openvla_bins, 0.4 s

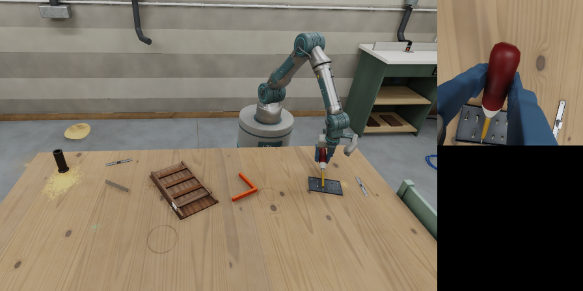R 529 70 1411, 7 69 72, 98 10 -19, 32. Base. Camera 1654, 3 -82 -56

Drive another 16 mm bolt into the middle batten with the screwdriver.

127 129 123 116 172 95 64 128 128 128
